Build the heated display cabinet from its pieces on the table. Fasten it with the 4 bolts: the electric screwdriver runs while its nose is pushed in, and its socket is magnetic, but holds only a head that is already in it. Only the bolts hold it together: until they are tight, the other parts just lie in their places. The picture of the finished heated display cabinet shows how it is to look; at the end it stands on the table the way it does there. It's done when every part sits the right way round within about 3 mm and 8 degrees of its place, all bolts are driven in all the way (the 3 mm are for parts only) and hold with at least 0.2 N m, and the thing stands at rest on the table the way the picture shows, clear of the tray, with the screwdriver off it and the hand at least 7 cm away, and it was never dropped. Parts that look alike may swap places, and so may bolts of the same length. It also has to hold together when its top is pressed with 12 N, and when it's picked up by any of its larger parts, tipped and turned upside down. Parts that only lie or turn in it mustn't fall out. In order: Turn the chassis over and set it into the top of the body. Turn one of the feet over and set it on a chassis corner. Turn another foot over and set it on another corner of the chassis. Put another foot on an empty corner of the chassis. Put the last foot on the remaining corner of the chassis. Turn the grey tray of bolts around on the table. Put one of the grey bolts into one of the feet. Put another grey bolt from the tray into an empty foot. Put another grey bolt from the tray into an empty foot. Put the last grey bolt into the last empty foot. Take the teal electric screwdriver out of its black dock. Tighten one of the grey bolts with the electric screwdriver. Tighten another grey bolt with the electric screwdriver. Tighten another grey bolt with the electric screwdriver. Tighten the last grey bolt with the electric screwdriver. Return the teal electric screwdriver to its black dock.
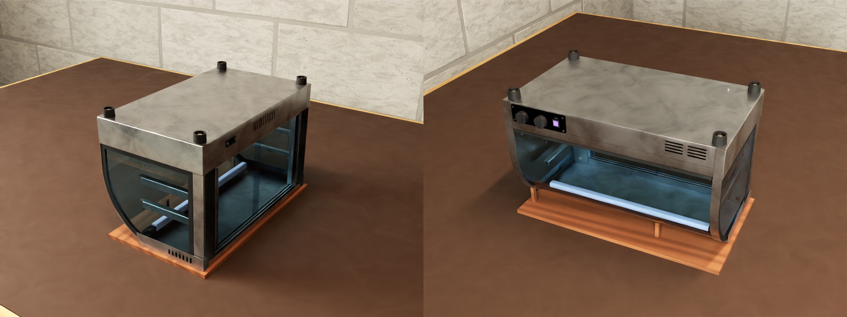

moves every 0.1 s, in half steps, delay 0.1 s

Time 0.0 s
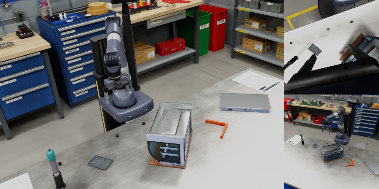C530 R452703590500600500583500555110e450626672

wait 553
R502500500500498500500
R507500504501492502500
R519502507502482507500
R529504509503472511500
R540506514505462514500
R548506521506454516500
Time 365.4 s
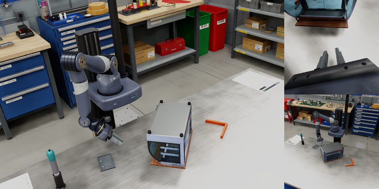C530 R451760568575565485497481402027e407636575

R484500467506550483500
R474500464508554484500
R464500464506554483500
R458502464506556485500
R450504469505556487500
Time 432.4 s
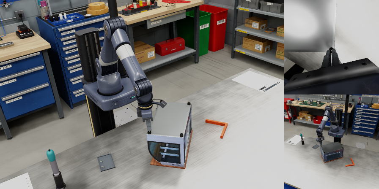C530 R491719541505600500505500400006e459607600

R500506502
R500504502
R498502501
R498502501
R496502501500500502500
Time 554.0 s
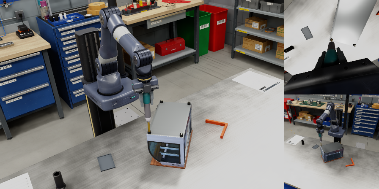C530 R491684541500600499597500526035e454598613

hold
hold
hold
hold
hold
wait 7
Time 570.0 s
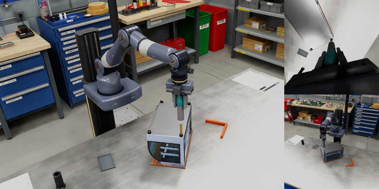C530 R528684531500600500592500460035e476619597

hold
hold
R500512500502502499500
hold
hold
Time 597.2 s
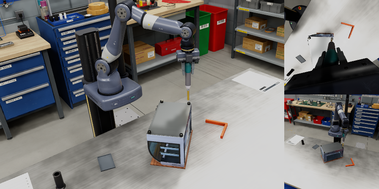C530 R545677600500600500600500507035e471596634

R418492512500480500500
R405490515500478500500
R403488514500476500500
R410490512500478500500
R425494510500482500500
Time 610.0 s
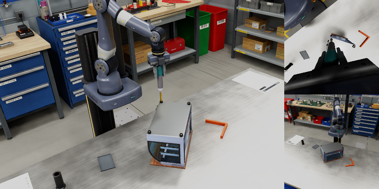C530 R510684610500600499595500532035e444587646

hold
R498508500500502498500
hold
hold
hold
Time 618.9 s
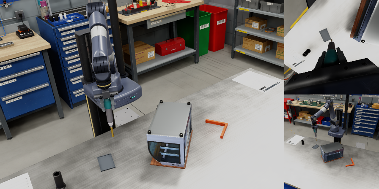C530 R443690544500600500598500521035e436592618

R425514439
R424514441500502502500
R422512443500504500500
R419512444
R416512448
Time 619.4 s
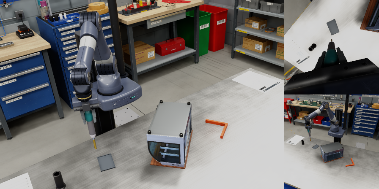C530 R422694527500600501598500518035e429600603

R415514451498502501500
R414514455
R414512457500502500500
R411512461500502500500
R412512465
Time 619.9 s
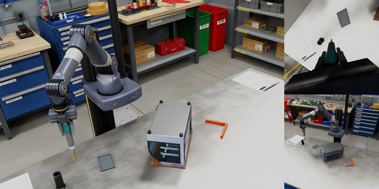C530 R399699514500600500599500517035e418611591

R419512471500502502500
R430514476
R448516485
R471516493
R486512497498502500500
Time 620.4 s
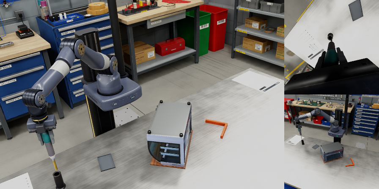C530 R379704507500600501599500516035e407624583

hold
R501498502
hold
R501496502
hold
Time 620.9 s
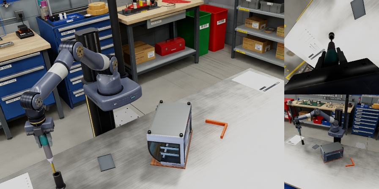C530 R377706506500600500599500515035e406625582

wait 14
R501500504
R502508509
R503520513
R504538516
R505550514
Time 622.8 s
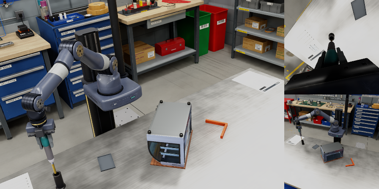C530 R377710507500600500599500515035e406625583

R504554509
R501554504
R501552502
R501546502
R501536502
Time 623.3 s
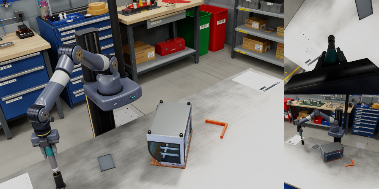C530 R378725509500600500599500515035e405629580

R501526502
R501518502
R501512502
hold
hold
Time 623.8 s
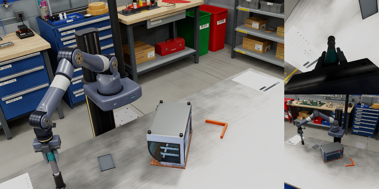C530 R378732509500600500599500515035e404632578

hold
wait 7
R502496500500500500525
R502498500
hold
hold
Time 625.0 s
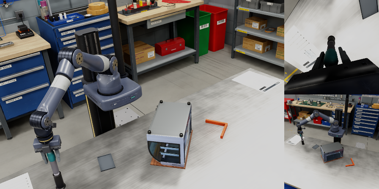C530 R378732508499600500599501515055e405633578

hold
hold
hold
R501494502
R501486502
R501472502
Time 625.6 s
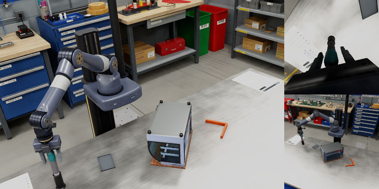C530 R378731509500600500599500515060e405632578

R501458502
R500444502
R500436502
R500436502
R500444502
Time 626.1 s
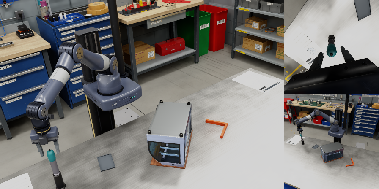C530 R378718509500600500599500515060e406627581

R500456502
R501470502
R501482502
hold
hold
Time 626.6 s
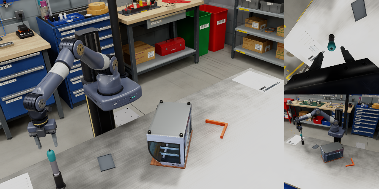C530 R378709509500600500599500515060e407624583

hold
hold
hold
hold
hold
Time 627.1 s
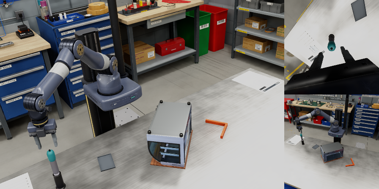C530 R378709509500600500599500515060e407624583

hold
hold
hold
hold
hold
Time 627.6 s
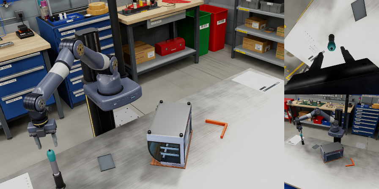C530 R378709509500600500599500515060e407624583

done
